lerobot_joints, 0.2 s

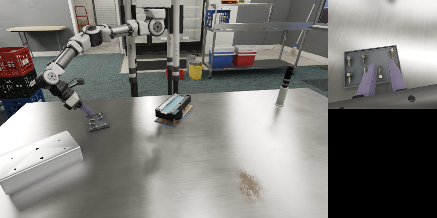R joints 72 88 -113 57 132 -90 43, 663 -338 74, -13 58 -80, 92 36 12, 24. Torso joints 683. Base. Camera 1500 -92 520, -88 10 -47, 12 99 -1
{"j1.pos": 72.5, "j2.pos": 87.6, "j3.pos": -113.5, "j4.pos": 56.5, "j5.pos": 132.4, "j6.pos": -90.0, "j7.pos": 42.9, "grip.pos": 22, "t1.pos": 682.5, "forward.pos": 0.0, "left.pos": 0.0, "turn_left.pos": 0.0}

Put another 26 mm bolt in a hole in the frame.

{"j1.pos": 68.8, "j2.pos": 84.5, "j3.pos": -115.2, "j4.pos": 47.5, "j5.pos": 131.8, "j6.pos": -92.5, "j7.pos": 45.8, "grip.pos": 21, "t1.pos": 682.4, "forward.pos": 0.0, "left.pos": 0.2, "turn_left.pos": 0.0}
